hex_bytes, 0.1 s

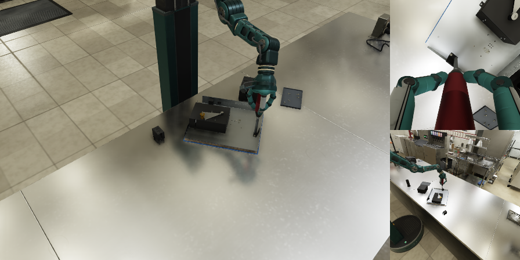R 254 776 926, 1 100 -1, 12 1 99, 28, tips 0 -22 152, 21 12 151, -19 11 152. Base. Camera 932, 0 69 72, 100 0 0

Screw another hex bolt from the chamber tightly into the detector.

8067FE7F4800800800E8C800800800800800800800800800800800800
